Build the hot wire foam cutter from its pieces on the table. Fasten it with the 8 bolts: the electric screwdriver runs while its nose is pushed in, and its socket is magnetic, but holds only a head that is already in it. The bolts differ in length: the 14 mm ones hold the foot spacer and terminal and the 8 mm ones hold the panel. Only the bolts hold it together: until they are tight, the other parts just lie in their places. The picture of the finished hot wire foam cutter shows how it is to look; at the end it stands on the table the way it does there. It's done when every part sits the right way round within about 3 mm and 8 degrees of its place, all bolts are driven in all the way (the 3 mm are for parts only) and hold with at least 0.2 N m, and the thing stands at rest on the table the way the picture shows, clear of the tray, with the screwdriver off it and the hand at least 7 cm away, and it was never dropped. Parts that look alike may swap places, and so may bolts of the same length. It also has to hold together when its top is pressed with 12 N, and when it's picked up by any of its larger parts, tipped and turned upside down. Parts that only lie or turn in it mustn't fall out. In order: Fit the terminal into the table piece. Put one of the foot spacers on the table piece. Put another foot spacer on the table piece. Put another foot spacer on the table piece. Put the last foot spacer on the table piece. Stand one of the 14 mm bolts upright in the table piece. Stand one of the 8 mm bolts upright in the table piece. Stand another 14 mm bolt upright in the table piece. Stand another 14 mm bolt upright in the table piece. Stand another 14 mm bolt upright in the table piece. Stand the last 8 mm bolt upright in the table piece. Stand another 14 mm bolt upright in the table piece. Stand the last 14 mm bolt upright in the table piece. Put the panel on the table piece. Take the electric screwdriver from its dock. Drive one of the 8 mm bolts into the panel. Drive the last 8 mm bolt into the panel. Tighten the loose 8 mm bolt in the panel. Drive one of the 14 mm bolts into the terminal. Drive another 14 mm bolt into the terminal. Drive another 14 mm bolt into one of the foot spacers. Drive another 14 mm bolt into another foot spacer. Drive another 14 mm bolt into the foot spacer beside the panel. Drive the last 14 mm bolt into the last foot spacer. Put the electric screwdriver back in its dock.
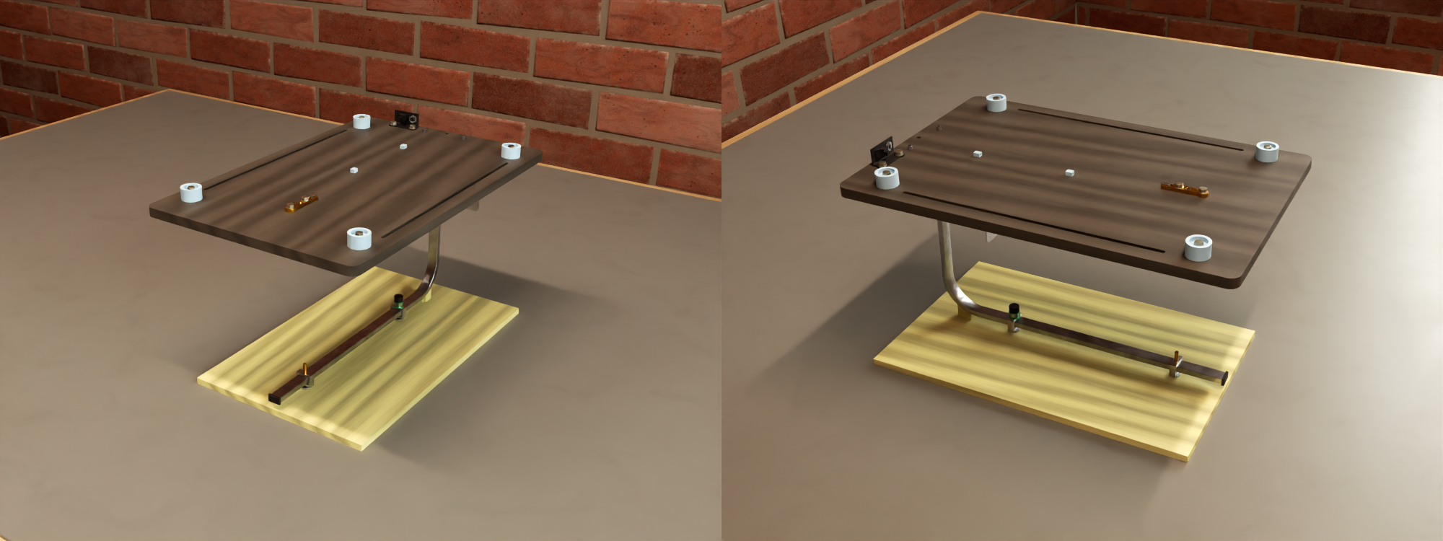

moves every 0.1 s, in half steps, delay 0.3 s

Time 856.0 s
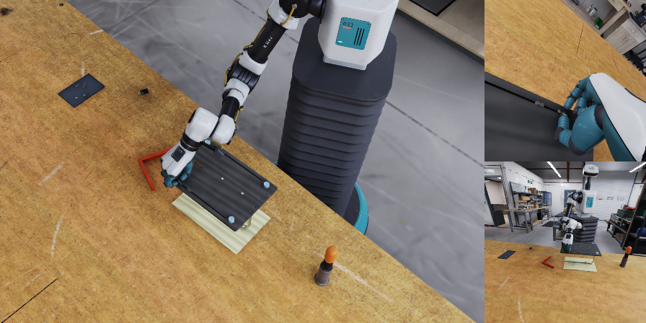C555 R470884501499600498425497434003t518533606i518560608m506543574r490540566l479539559e520859589

Rt500503500i501496500
Rt500505500i501495500
Ri501495500
Ri500495500
Ri500495499
Rt500501500
Rt500503500
Rt500504500i500499500
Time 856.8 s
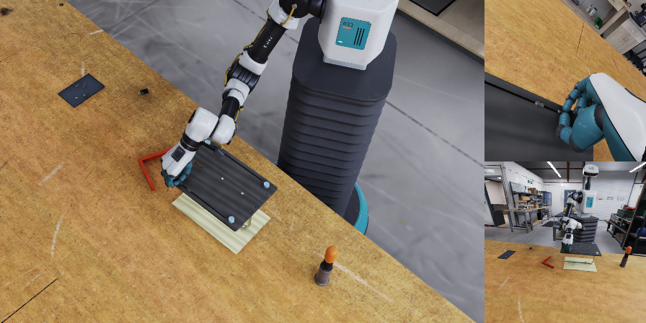C555 R470884501499600497425497434000t518538606i519554608m506543574r490540566l479539559e520859589

Rt500500499
Rt500501498i501497498m500500499r500500499l500500499
Rm500500497r500500497l500500498
Rt500502499m500500497l500500497
Rm500500497r500500497
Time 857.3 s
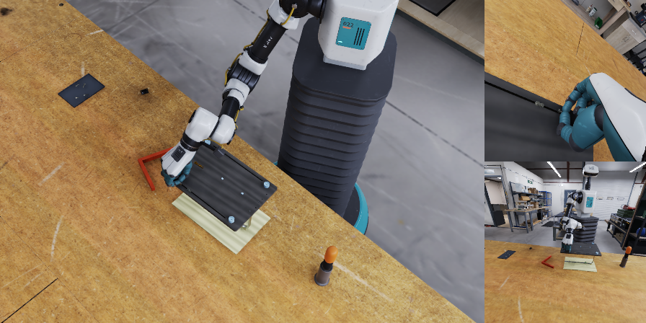C555 R470884501499600497425497434000t518540607i519553608m506543574r490540566l479539559e520859589

Rm500500497r500501498l500501498
Rr500501498
hold
hold
hold
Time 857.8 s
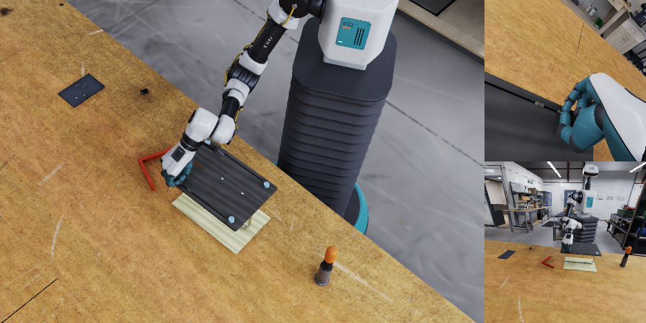C555 R470884501499600497425497434000t518539606i520552608m506543569r490541562l478540556e520859589

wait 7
Rt501502500
hold
hold
hold
Rt500502499
hold
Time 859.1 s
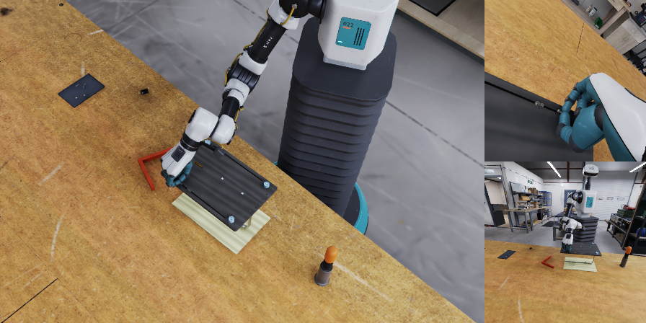C555 R470884501499600497425497434000t518539606i520552608m506543569r490541561l478540555e520859589

hold
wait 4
R504494500
R504478500498496498500
R506460497493494495500
R508456495487488489500
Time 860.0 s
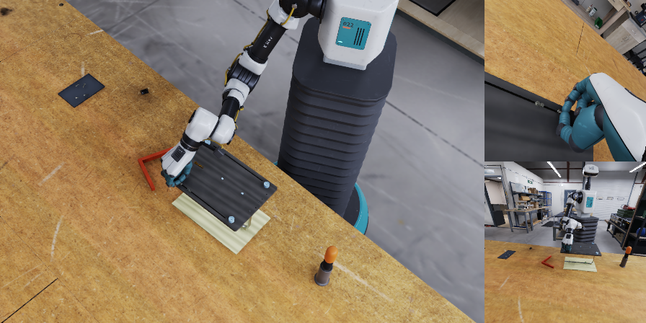C555 R470884501499600497425497434000t518539606i520552608m506543569r490541561l478540555e520859589

R513466493482484484500
R513486493482484482500
R513504493484486482500
R509518493488490485500
R506520495491494491500
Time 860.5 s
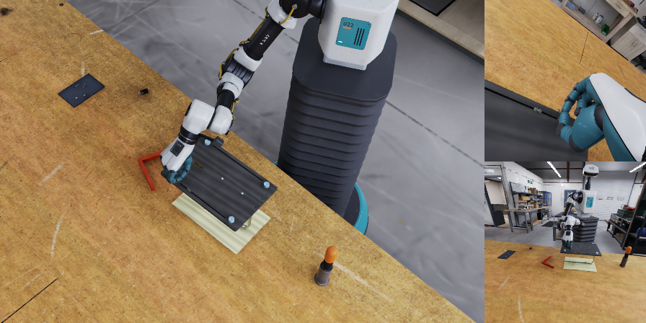C555 R472877499506599490429497429000t518539606i520552608m506543569r490541561l478540555e513856593

R504520496493496495500
R504518498
R504510498
R502502500
hold
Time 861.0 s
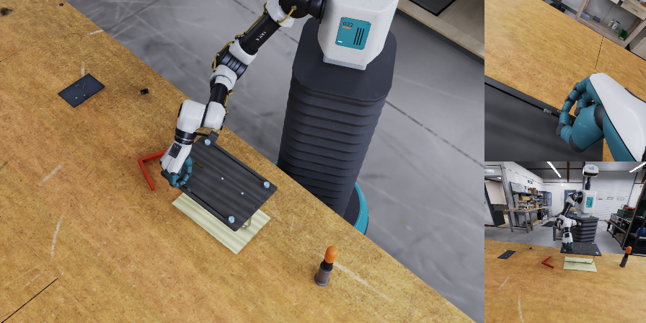C555 R474881497518597481435497424000t518539606i520552608m506543569r490541561l478540555e509853599

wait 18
R504496500
hold
hold
R504500500500500498500
R504504500
R502506500
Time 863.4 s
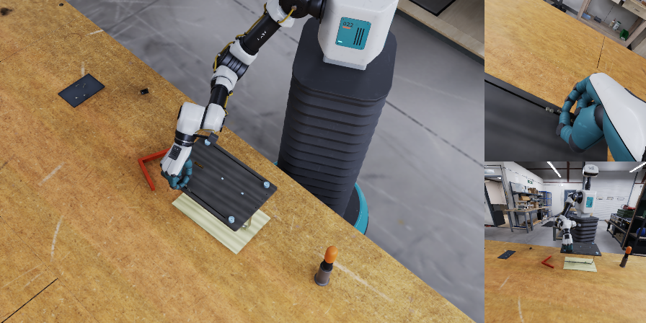C555 R474883497518596481435497424000t518539606i520552608m506543569r490541561l478540555e510854599

R502506500
hold
hold
hold
hold
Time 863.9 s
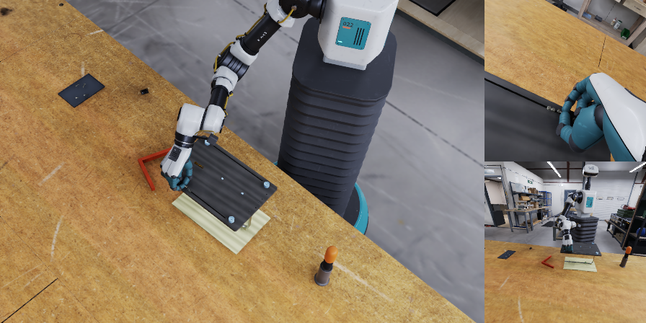C555 R474884497519596481435498424000t518539606i520552608m506543569r490541561l478540555e510854599

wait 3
R502498500
hold
R502500502
hold
R502500502
R500500500
hold
R502496500
hold
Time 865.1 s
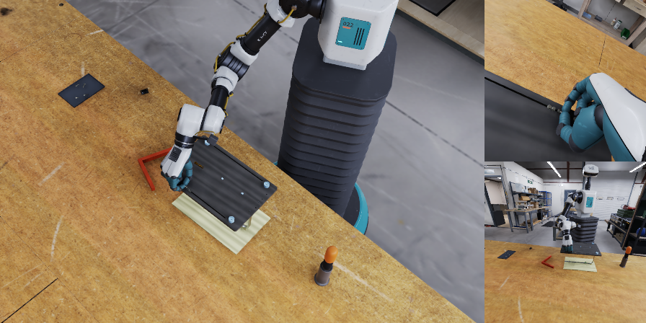C555 R474885497519596481435497424000t518539606i520552608m506543569r490541561l478540555e511854599

hold
hold
hold
hold
hold
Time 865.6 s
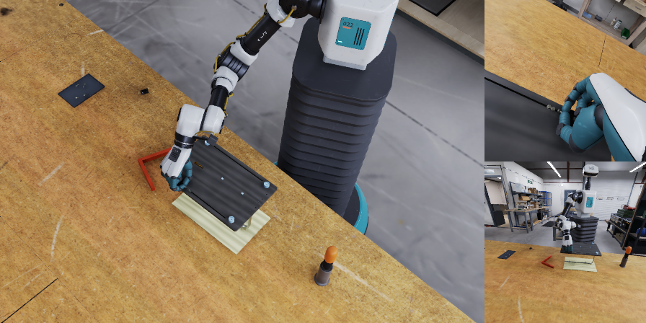C555 R474885497519596481435498424000t518539606i520552608m506543569r490541561l478540555e511854599

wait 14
Rt500501500i500499500
Rt500499500i500501500
Rt500497500i500503500
Rt500495501i500505500
Rt500497500i499506500m500500502r500500502l500500502
Rm500500503
